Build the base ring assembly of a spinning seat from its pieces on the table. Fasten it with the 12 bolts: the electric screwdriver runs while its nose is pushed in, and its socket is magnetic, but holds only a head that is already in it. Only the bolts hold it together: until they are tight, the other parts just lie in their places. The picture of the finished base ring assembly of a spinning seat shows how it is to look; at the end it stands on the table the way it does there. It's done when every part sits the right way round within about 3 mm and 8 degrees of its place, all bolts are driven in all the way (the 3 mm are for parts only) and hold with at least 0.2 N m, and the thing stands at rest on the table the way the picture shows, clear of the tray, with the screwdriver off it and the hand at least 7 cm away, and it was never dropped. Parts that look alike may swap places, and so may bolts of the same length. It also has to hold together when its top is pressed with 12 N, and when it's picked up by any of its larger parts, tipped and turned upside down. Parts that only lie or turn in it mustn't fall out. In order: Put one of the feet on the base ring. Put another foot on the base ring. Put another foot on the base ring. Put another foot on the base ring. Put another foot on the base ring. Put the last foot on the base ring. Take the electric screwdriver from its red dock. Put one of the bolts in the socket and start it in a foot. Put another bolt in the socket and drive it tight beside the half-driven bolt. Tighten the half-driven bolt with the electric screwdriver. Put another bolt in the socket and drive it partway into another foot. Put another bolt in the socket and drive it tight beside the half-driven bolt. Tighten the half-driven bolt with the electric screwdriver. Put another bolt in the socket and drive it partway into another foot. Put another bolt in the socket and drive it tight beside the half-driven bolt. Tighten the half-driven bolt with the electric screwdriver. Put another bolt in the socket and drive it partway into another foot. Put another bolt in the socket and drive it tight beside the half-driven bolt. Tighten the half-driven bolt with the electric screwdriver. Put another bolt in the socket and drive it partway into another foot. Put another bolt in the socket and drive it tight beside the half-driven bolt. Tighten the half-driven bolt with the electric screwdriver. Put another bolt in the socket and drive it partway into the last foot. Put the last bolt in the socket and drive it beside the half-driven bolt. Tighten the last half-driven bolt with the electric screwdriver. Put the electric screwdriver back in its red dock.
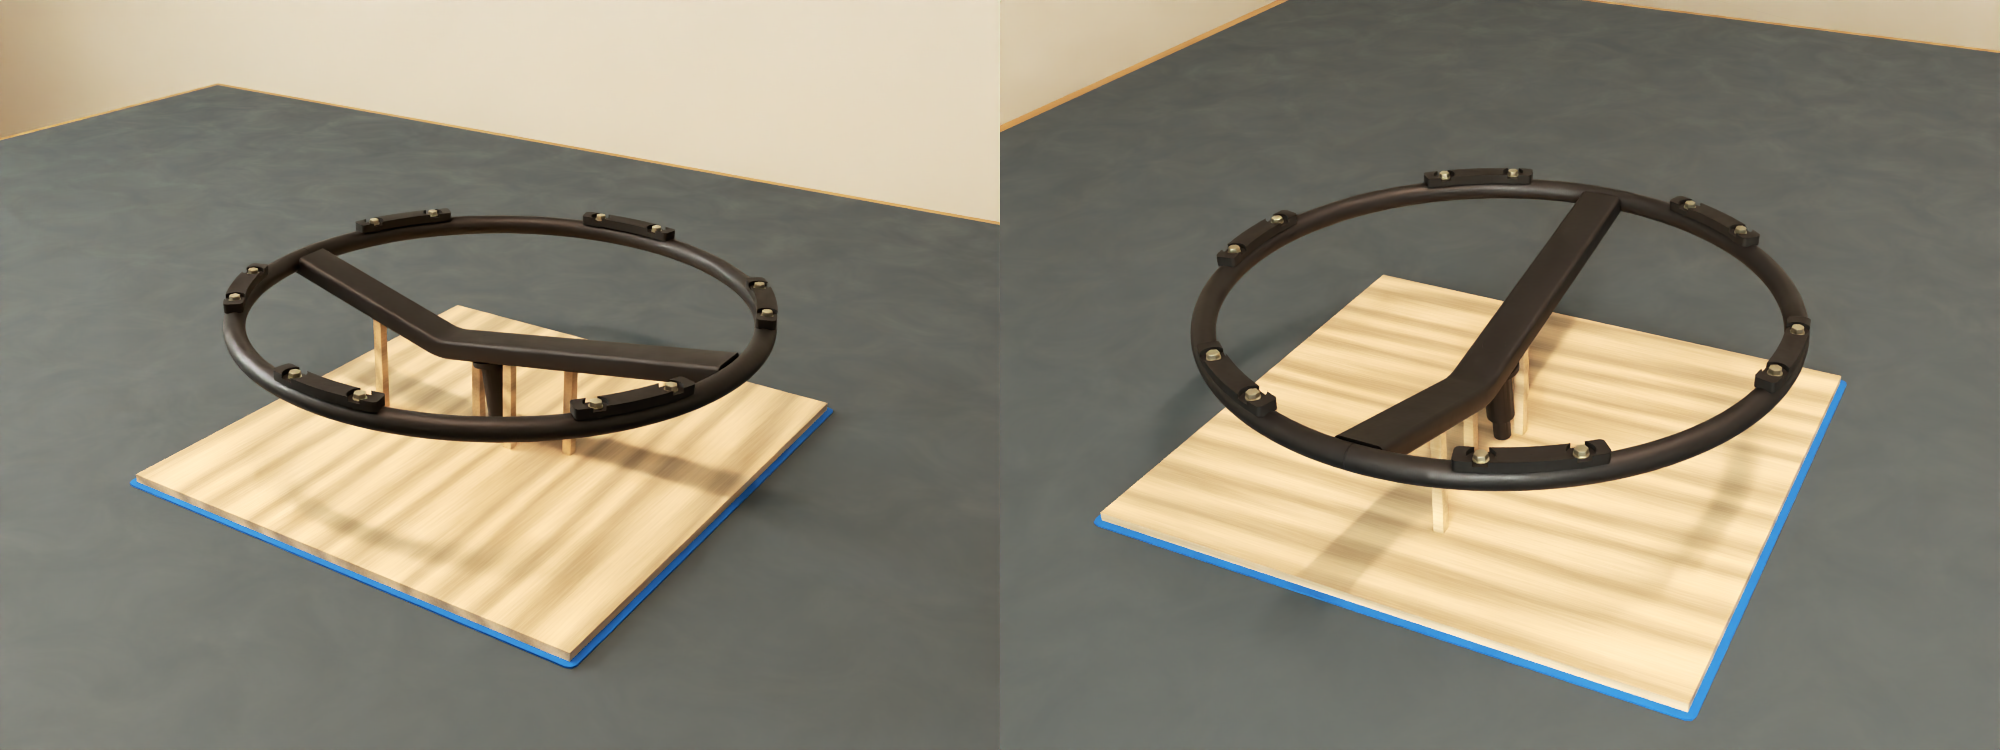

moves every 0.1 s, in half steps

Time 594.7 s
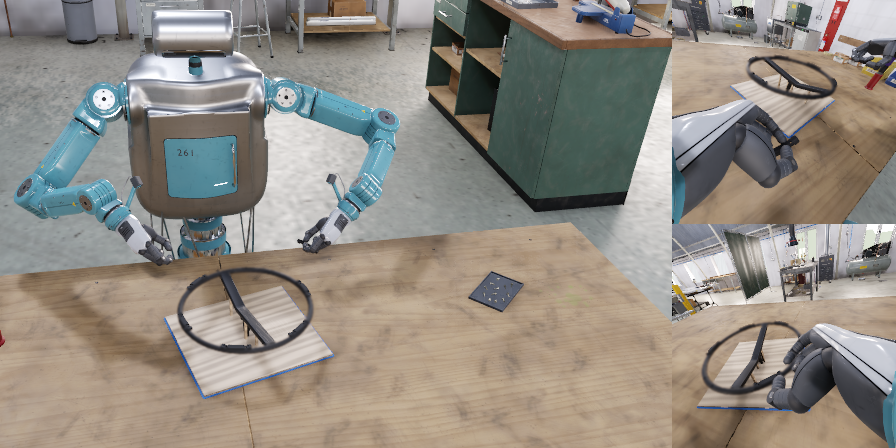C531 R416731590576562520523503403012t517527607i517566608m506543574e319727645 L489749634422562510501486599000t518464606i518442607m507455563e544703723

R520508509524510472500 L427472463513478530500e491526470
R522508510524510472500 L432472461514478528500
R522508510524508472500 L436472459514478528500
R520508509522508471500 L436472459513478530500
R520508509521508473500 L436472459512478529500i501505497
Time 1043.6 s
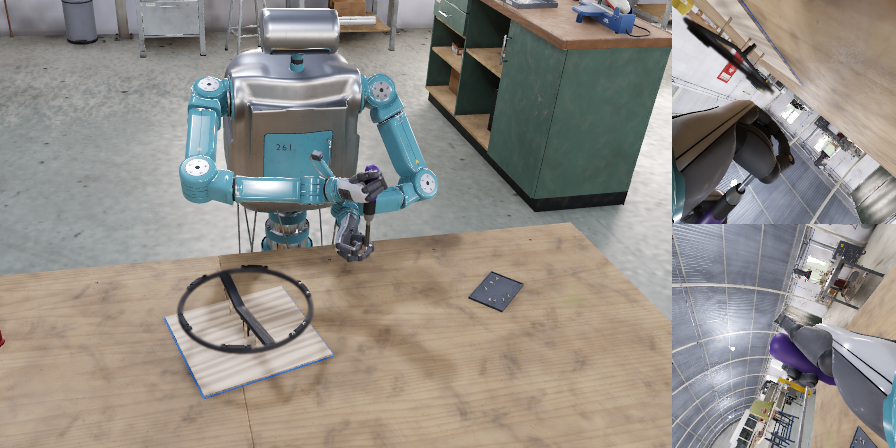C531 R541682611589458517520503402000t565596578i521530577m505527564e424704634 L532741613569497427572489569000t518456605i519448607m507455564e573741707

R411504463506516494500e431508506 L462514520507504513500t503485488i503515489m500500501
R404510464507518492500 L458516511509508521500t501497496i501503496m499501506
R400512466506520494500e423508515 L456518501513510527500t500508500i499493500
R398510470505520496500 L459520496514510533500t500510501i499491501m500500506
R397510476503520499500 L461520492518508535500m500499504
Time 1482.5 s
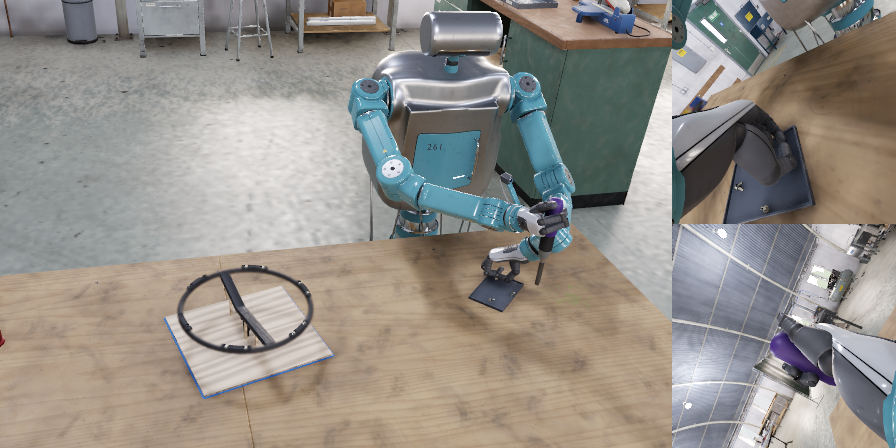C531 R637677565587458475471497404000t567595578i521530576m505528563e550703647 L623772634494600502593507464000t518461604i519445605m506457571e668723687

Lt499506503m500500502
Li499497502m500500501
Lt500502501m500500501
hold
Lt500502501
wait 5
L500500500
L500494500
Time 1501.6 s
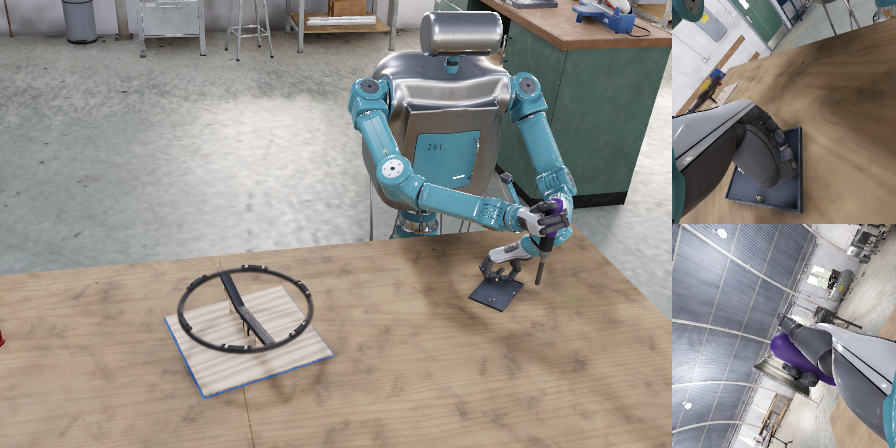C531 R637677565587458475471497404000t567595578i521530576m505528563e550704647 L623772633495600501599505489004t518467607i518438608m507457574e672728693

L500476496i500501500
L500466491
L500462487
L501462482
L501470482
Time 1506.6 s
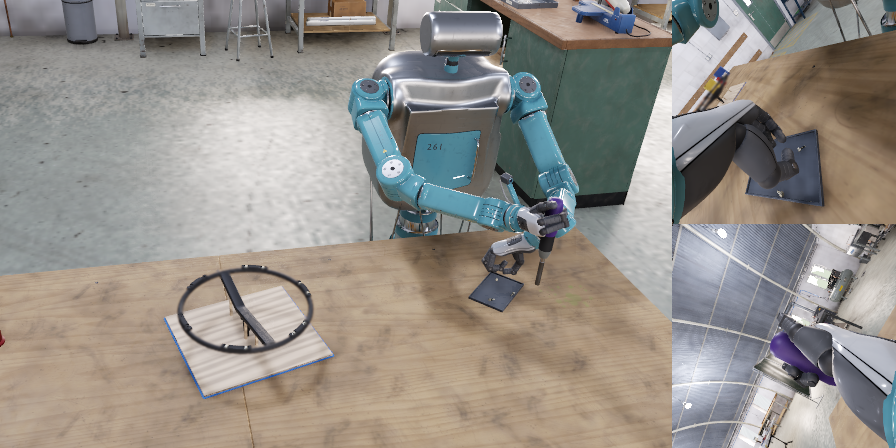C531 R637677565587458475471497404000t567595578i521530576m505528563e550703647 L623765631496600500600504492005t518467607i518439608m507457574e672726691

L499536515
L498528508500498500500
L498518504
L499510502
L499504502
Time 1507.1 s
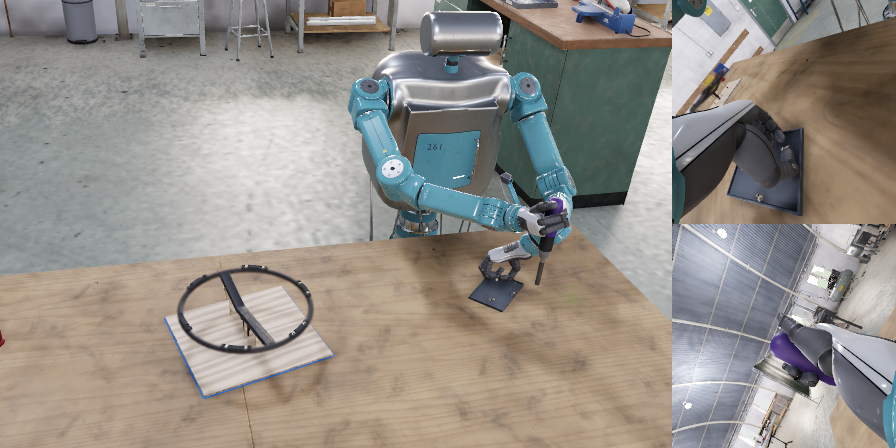C531 R637677565587458475471497404000t567595578i521530576m505528563e550703647 L623772633496600500600504494005t518467607i518439608m507457574e672729694

hold
Lt500499499
Li500500499
hold
hold
hold
hold
hold
hold
Li500501500
hold
hold
hold
Li500499500
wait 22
L500502500
L500504500
L500506500i500500501
Lt500499501i500501501
L502508501t500499500
Lt500497499i500502499m500500498
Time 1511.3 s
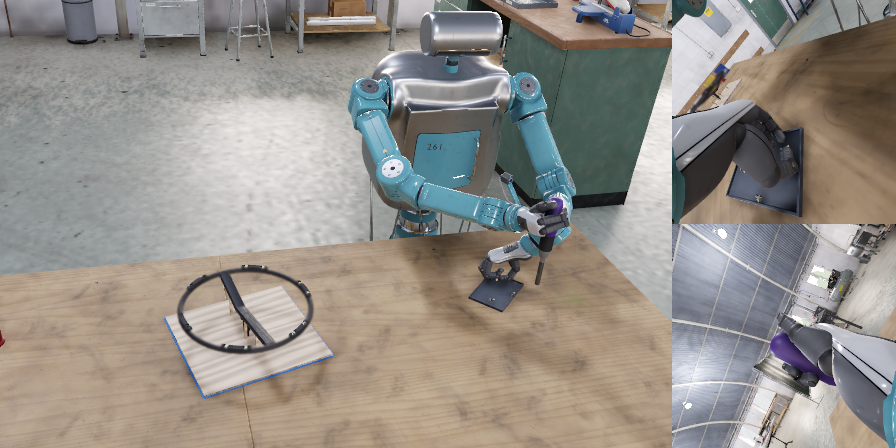C531 R637677566587458475471497404000t567595578i521530576m505528563e550703647 L622772633495600500600505494002t518465606i518440607m507457574e672729694

L502506501t500496498i500503498m500500497
Lm500500497
Lm500500497
Lt500499500i500502500m500500497
L500500500500500500500m500500497
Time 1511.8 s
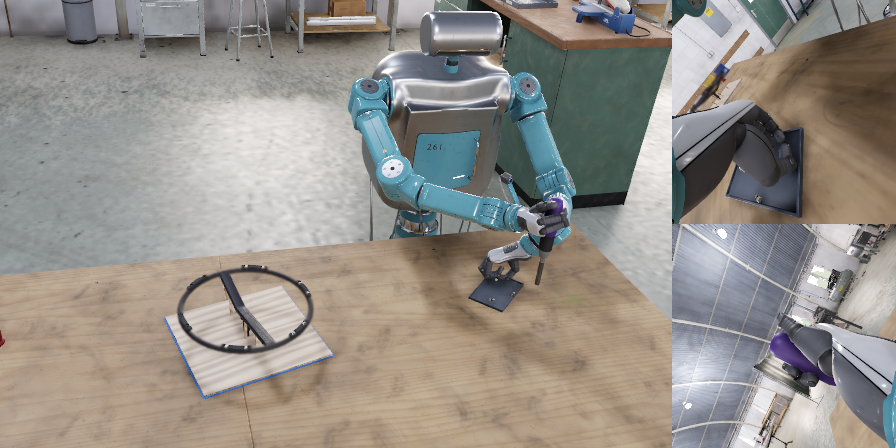C531 R637677565587458475471497404000t567595578i521530576m505528563e550704647 L622772633495600500600505494000t518461604i519442606m507457569e672729694

Li500502500m500500497
Lt500499500i500502500m500500497
Li500502500m500500497
Lt500498500m500500497
Li500502500
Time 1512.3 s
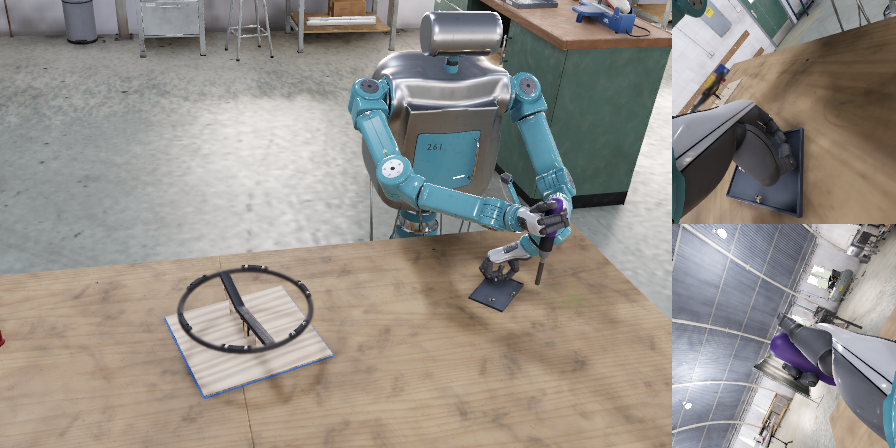C531 R637677565587458475471497404000t567595578i521530576m505528563e550703647 L622772633495600500600505494000t518460604i519444606m507456564e672729694

Lt500498500m500499498
Lt500499500m500499500
Lt500503501i500498501m500500504
Lt500506501i499496501m499501509
Lt500507501i499495501m499501509
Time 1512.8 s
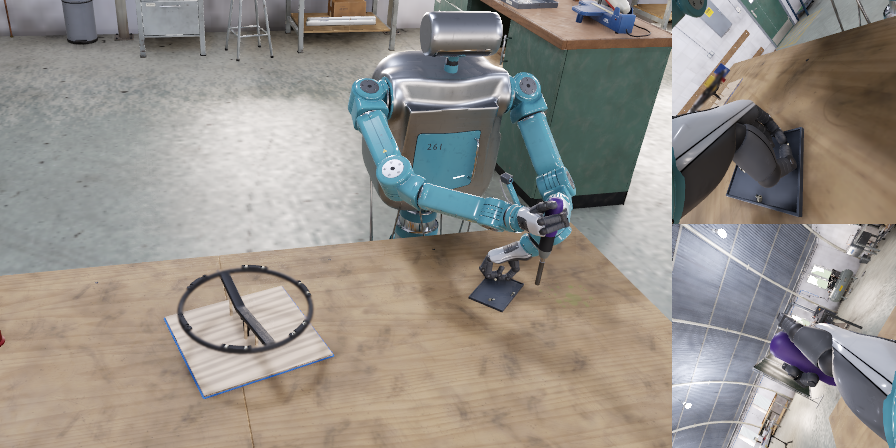C531 R637677565587458475471497404000t567595578i521530576m505528563e550703647 L623772633495600500600505494000t518463605i519443607m506457570e672729694

Lt500505501i499495501
Li500496501
Li500497501m500499501
hold
hold
Li499499501
Lt500501501
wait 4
Li500500501
Lt499501501
hold
hold
Li499500500
hold
Li500500499
hold
hold
Lt501500500
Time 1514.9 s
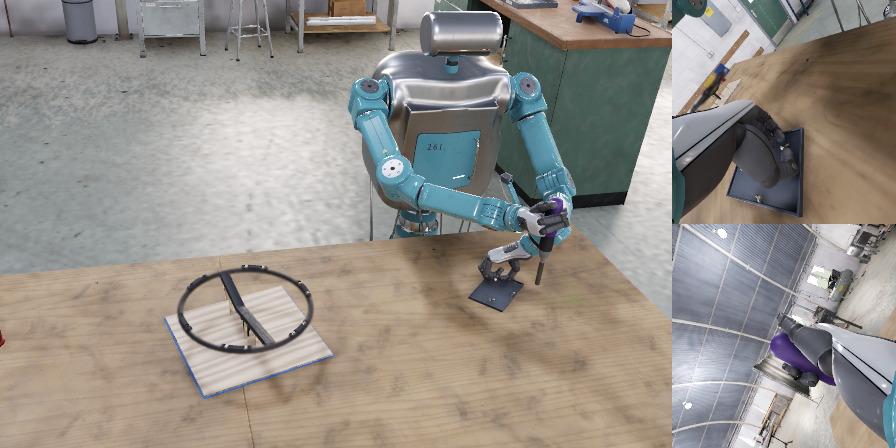C531 R637677565587458475471497404000t567595578i521530576m505528563e550703647 L622772633495600500600505494004t518467606i518439608m506456574e672729694

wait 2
L500496500
L500490500i500501500
L499478497
L499466493
L500460487
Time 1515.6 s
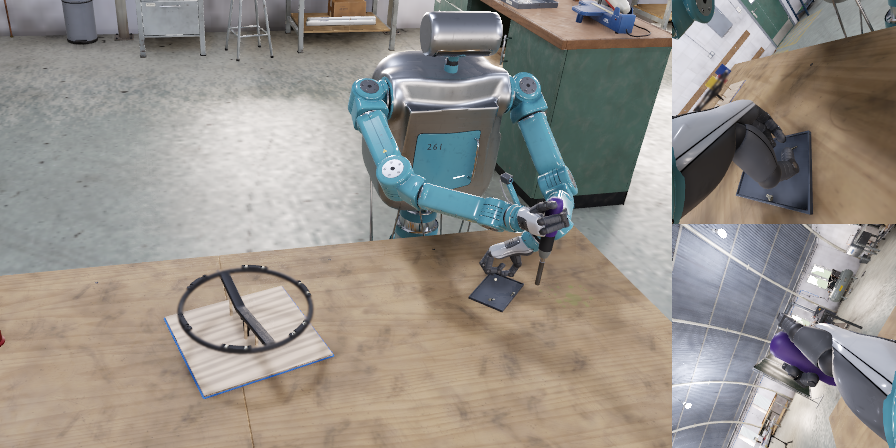C531 R637677565587458475471497404000t567595578i521530576m505528563e550703647 L622767632495600500600505494004t518467607i518439608m506456574e673727693

L502462483
L503470481
L503480481
hold
hold
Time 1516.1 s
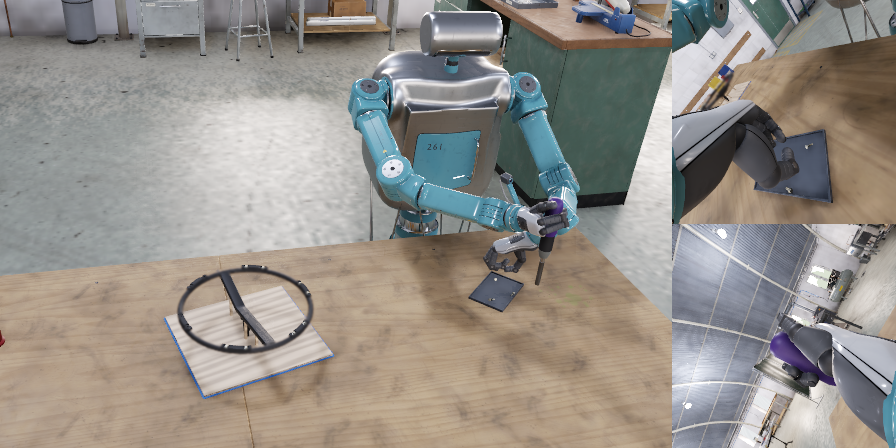C531 R637677565587458475471497404000t567595578i521530576m505528563e550703647 L623761628495600500600505494004t518467607i518439608m506456574e672723689

L500500500
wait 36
L499508506
L499518511502502501500
L497528519502504501500
L494536524
L496536520499502502500
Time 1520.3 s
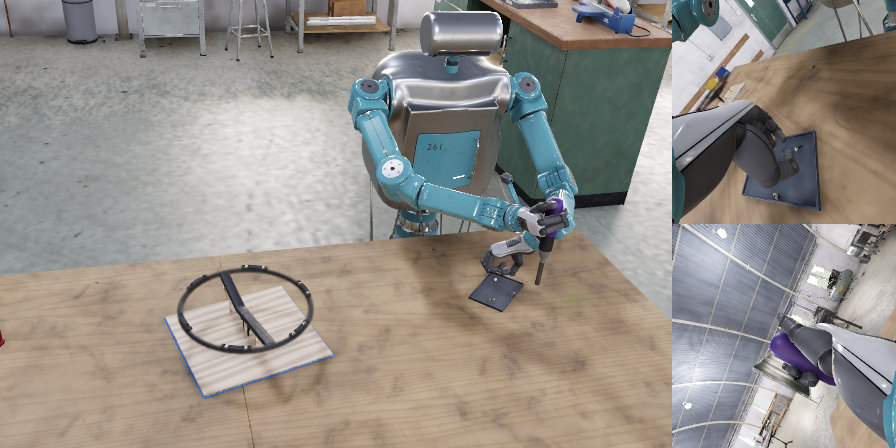C531 R637677565587458475471497404000t567595578i521530576m505528563e550703647 L622767632495600501600506492004t518467607i518439608m506456574e672726692

L498530512
L499522506
L499514502
L498506499
hold
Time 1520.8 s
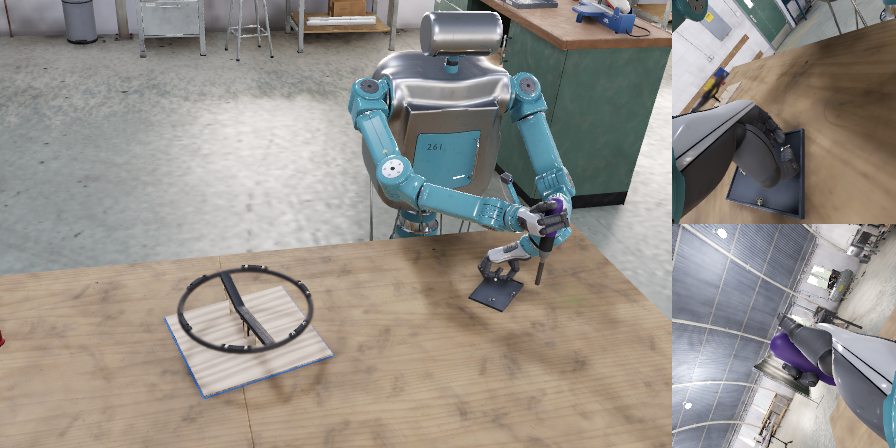C531 R637677565587458475471497404000t567595578i521530576m505528563e550703647 L622772633494600500599506491004t518467607i518439608m506456574e671729694

Lt499500500
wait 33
L499502502
L499504502
hold
L502506501t500498500i500502500
Li500501500
L500508500t501497499i501503499m500500498
L499506502t501497498i501503498m500500497
Lm500500497
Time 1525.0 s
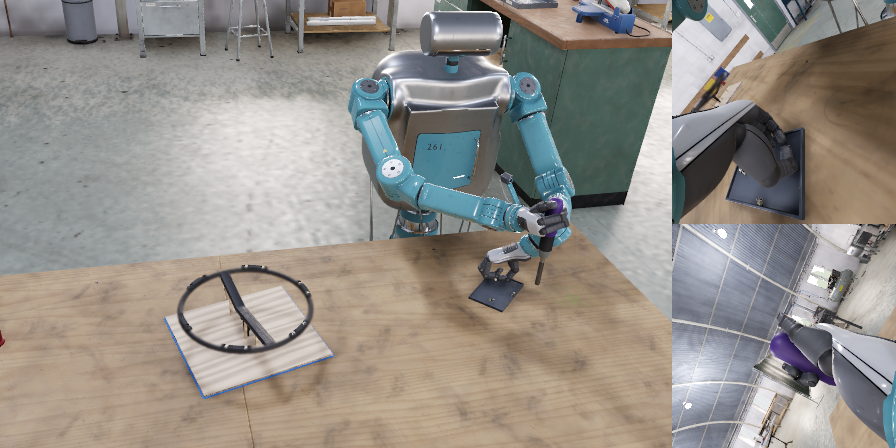C531 R637677565587458475471497404000t567595578i521530576m505528563e550704647 L622772633493600500599507491000t518464605i519442606m506456572e671729694

Li500502500m500500497
Lt500499500m500500497
Lm500500497
L500500500500500500500t500499500i500502500m500500497
Lt500498500m500500497
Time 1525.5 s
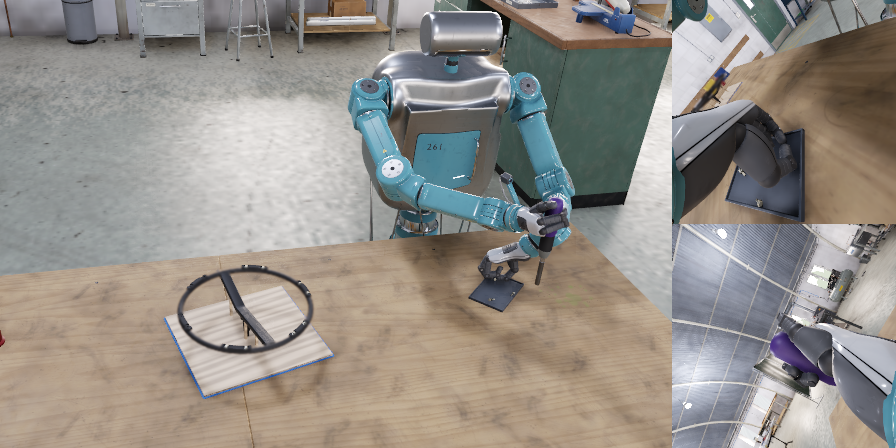C531 R637677565587458475471497404000t567595578i521530576m505528563e550704647 L621772633493600500599507491000t518462604i519444606m506456567e671729694

Li500502500m500500497
Lt500498500i500502500m500500497
Lm500499498
Lt499502502i499498502m500500510
Lt499504502i499496502
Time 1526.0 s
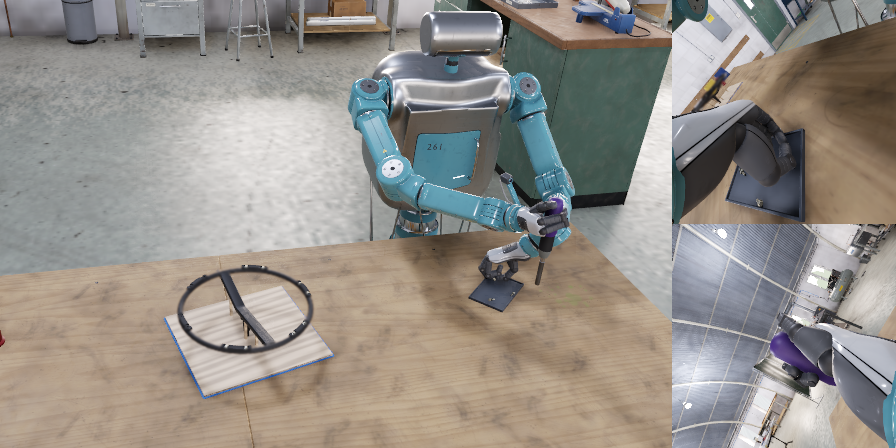C531 R637677565587458475471497404000t567595578i521530576m505528563e550703647 L621772633493600500599507491000t518460605i519445607m506456566e671729694

Lt500507502i499492502
Li499492501m500500502
Li499493501m500500501
hold
Lt499502500
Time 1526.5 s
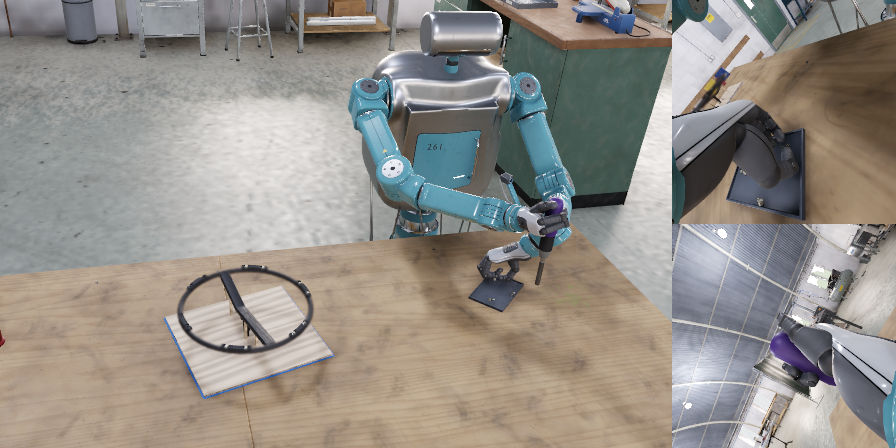C531 R637677565587458475471497404000t567595578i521530576m505528563e550703647 L622772633493600500599507491005t518467606i518438608m506457574e671729694

hold
Lt500499499i500499500
Lt501494498i501504498m500500498
Lt501490496i501508496m500500497
Lt501487494i502512494m500500497
Lt501492496i502508497m500500497
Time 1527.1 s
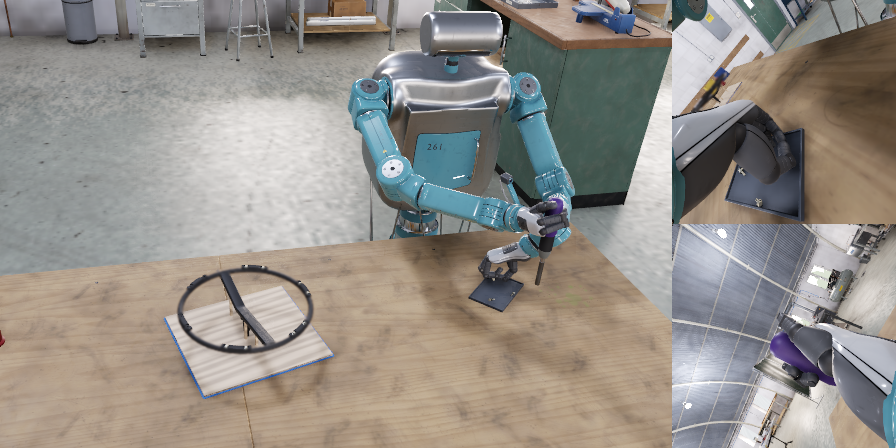C531 R637677565587458475471497404000t567595578i521530576m505528563e550704647 L622773633493600500599507491000t518458602i519446603m506457571e671729694

Lt500508503i499494504m500500502
Lt499509504m500500502
Li498493504m500500503
Li498495503m500500502
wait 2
Lt500501500
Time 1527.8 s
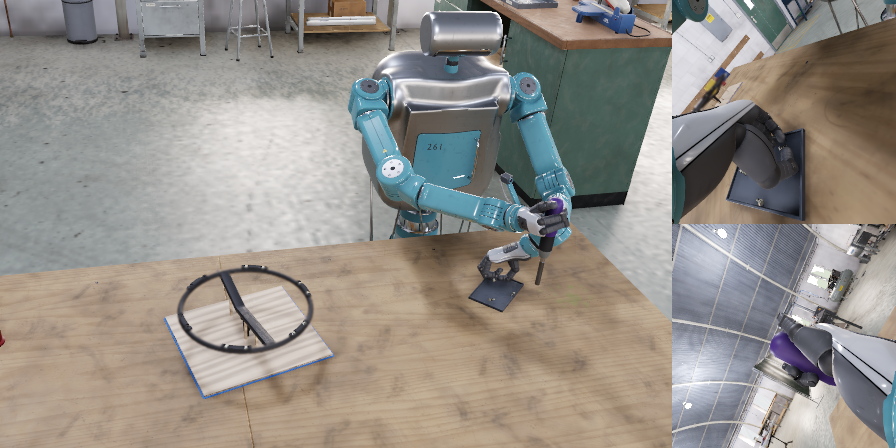C531 R637677565587458475471497404000t567595578i521530576m505528563e550703647 L622772633493600500599507491004t517467606i518439608m506457574e671729694

Li499497501
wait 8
Li499498501
hold
hold
Li499499501
hold
hold
hold
L499498502
L499492502
L499480497
L501468494i500501499
L504464488
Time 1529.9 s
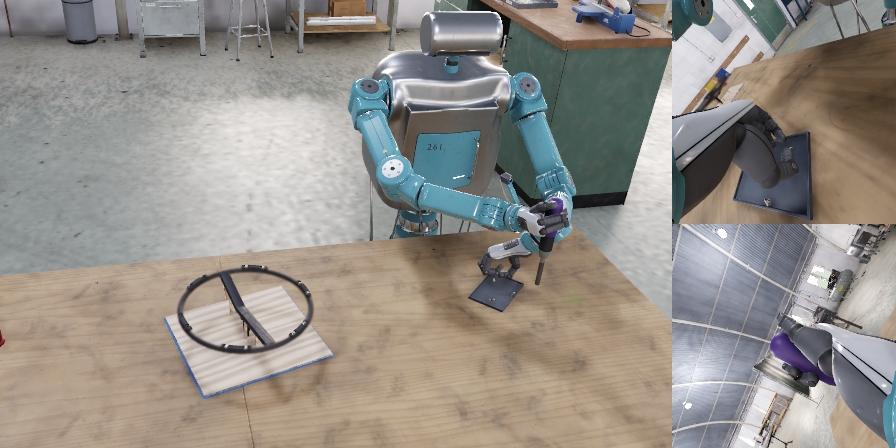C531 R637677565587458475471497404000t567595578i521530576m505528563e550703647 L621768633493600500599507491005t517467606i518438609m506457574e672728693

L504464484
L503470481
L502478483
L501488489
hold
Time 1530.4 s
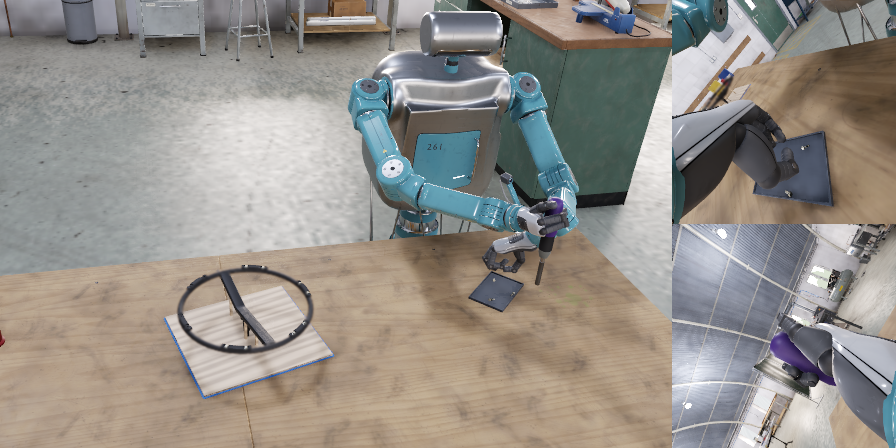C531 R637677565587458474471497404000t567595578i521530576m505528563e550703647 L623762629493600500599507491004t517467606i518439608m506457574e671723689

hold
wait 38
L499502502
L497508505
L497518510
L494530515501498503500
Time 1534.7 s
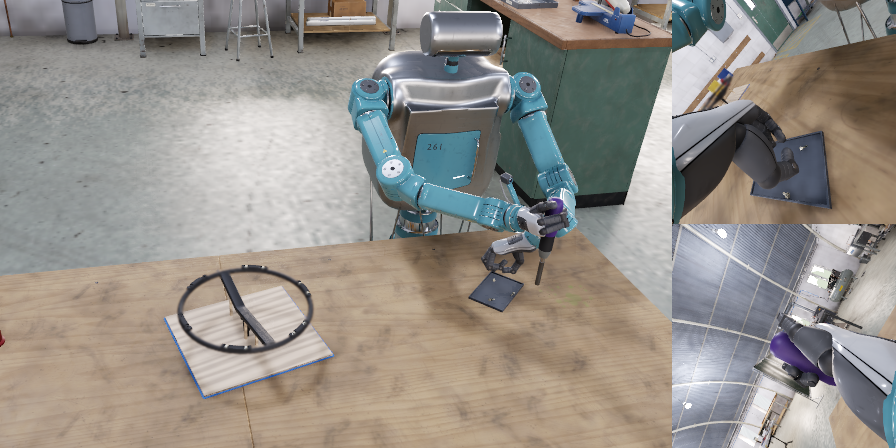C531 R637677565587458475471497404000t567595578i521530576m505528563e550703647 L622763629493600500599507491004t517467606i518439608m506457574e671725690

L493538517
L495534513
L496528507
L499518502
L500512500
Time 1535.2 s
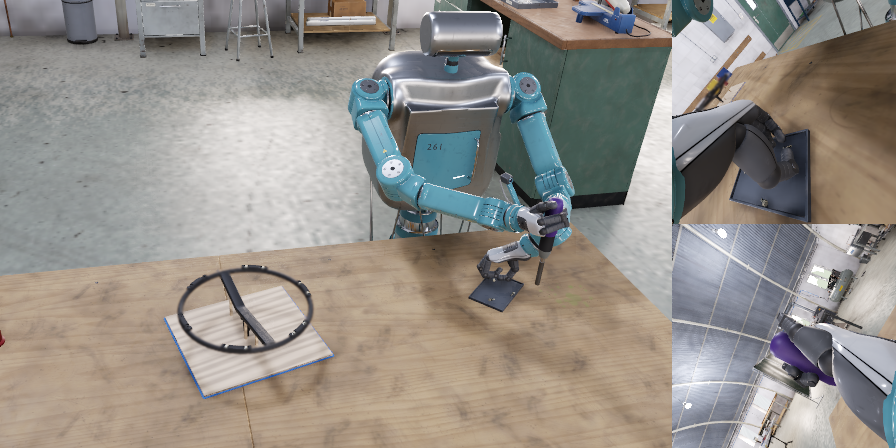C531 R637677565587458475471497404000t567595578i521530576m505528563e550703647 L621771632492600501599508492004t517467606i518439608m506457574e670728693

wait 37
L499502502
L499504502
L500506500
Lt500499500
L500506500i500502499m500500499
Lt501496499i501504499m500500497
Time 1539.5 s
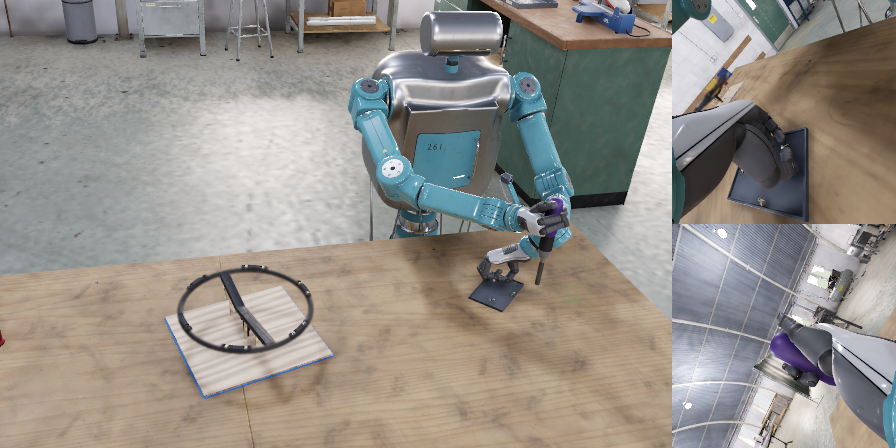C531 R637677565587458475471497404000t567595578i521530576m505528563e550703647 L621772632492600500599508492003t518466605i518440607m506457574e670728693

Li501504499
L499504502m500500497
Lt500498500m500500497
Li500502500m500500497
Lm500500497
L502506501t500498500i500502500m500500497
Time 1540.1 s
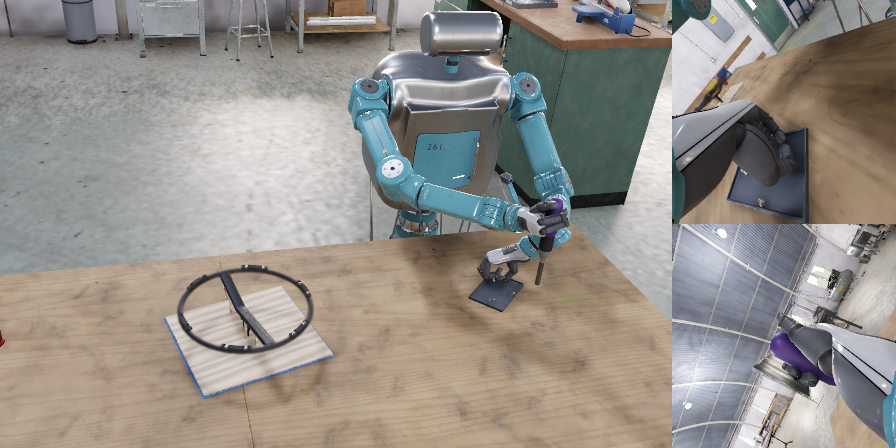C531 R637677565587458475471497404000t567595578i521530576m505528563e550704647 L621772632492600500599508492000t518462605i519444606m507457568e670728693

Li500502500m500500497
Lm500500497
Lt500498499i501503499m500500497
Lm500499498
hold
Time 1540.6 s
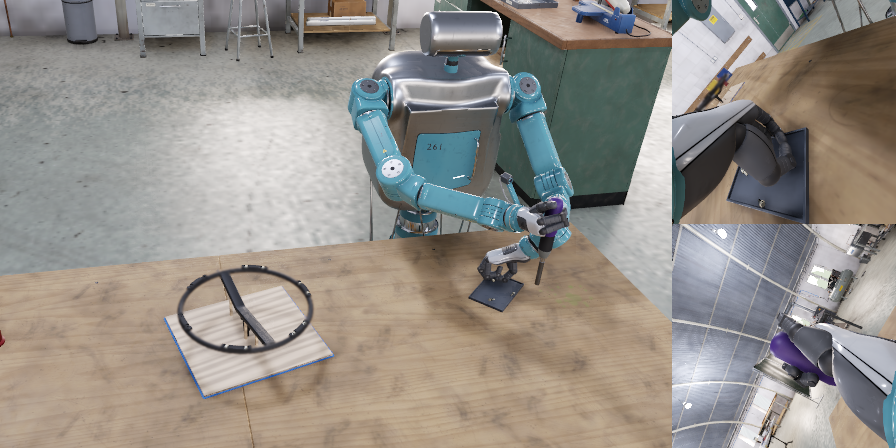C531 R637677565587458475471497404000t567595578i521530576m505528563e550703647 L621772632492600500599508492000t518460604i519445606m507456564e670728693

Li500502500m500499499
Lm500499499
hold
Lt500499500
hold
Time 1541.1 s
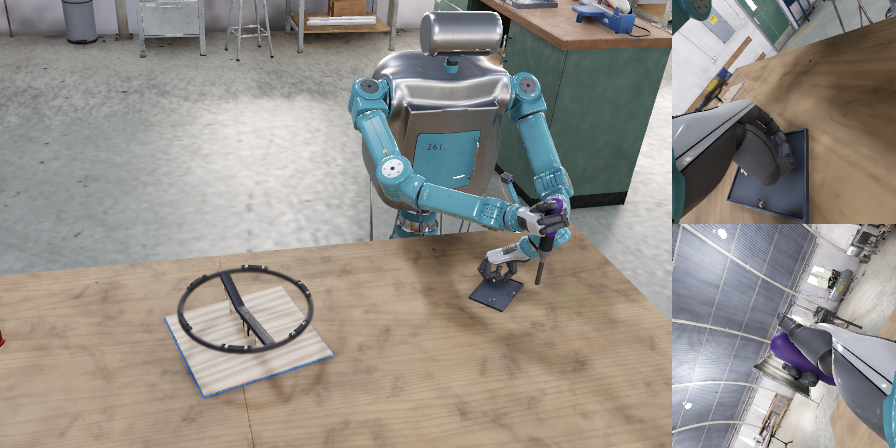C531 R637677565587458475471497404000t567595578i521530576m505528563e550703647 L620772632491600500599509492000t518460604i519446606m507455563e670728693

Li500502500
Lt500498500
Li500503499
Lt500498499
hold
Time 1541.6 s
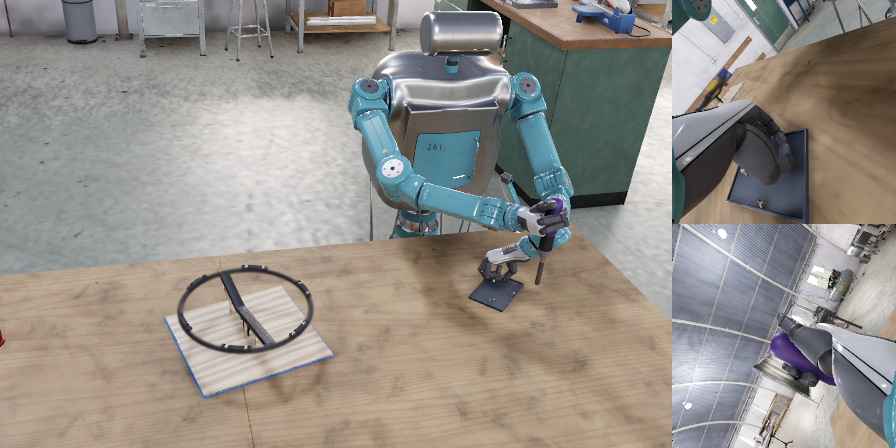C531 R637677566587458475471497404000t567595578i521530576m505528563e550703647 L621772632491600500599509492000t518459605i519446607m507455563e670729693

hold
Le486510504
hold
L502502501
L502492501
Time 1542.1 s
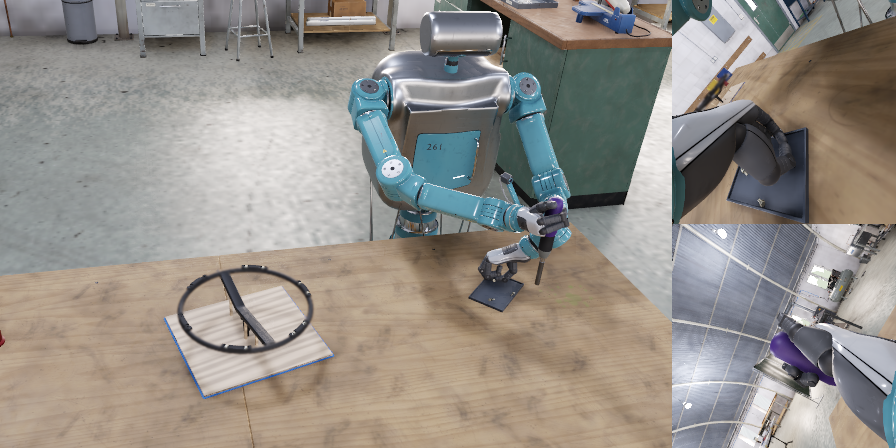C531 R637677565587458475471497404000t567595578i521530576m505528563e550704647 L621772632492600500599508492000t518459605i519446607m507455563e668730693

L500478500
L500468500499500497500
L503466499498498495500
L509466500498496487500
R502498501 L514468499497494480500
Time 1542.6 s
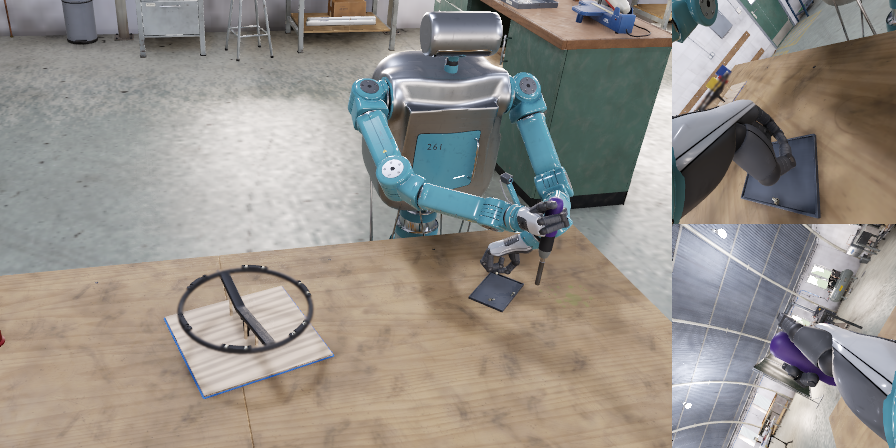C531 R637677565587458475471497404000t567595578i521530576m505528563e550704647 L622765632497600499600503494000t518459605i519446607m507455562e670728692

R503488504 L519472494495492472500e518476487
R503474506500498500500 L522476489493490467500e523468483
R507452513497496501500 L525478488491488466500
R509434516496494500500 L526478489489488467500
R515416522496492500500 L527474487487490466500
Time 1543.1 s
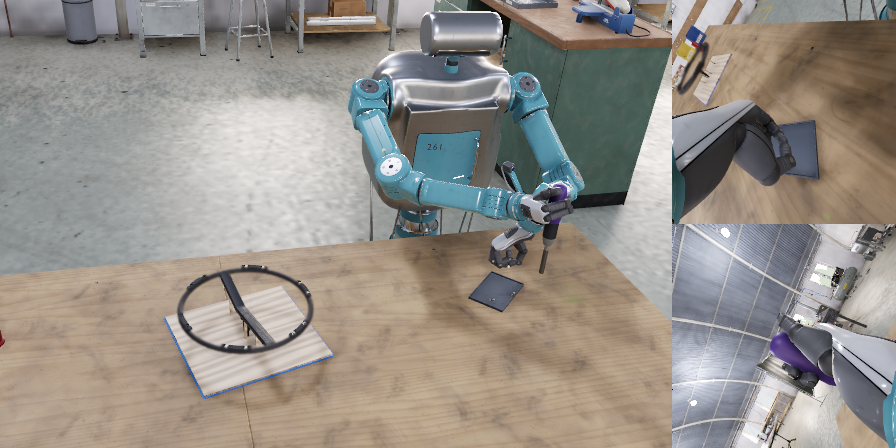C531 R638668568587457478473496404000t567595578i521530576m505528563e549701645 L629758629526596493597474504000t518459605i519446607m507455562e675722689

R518404526496492500500 L529472484484488466500
R518398530496492500500e496446486 L527472483481488467500
R517400532496490500500 L526470482480488469500
R519400533496490500500 L522470480477490472500
R523402537496488500500 L519472481476490473500
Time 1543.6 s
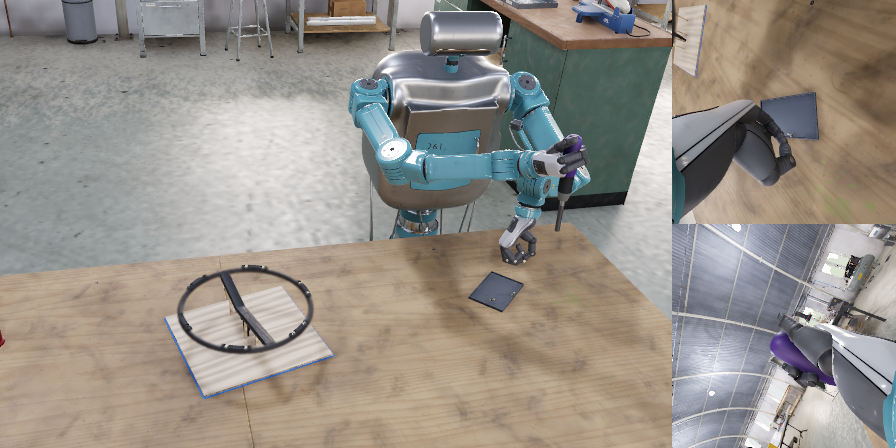C531 R643642576588455487481492402000t567595578i521530576m505528563e549688642 L637750624554582482584450520000t518459605i519446607m507455562e676716686

R524406547496486500500 L519470481473490474500
R523416558497486501500 L516470479472492476500
R521436566496484503500 L514474478471492478500
R521460570498482504500e481464497 L511476479468494478500
R518496571499480502500e478490495 L507480479468496480500
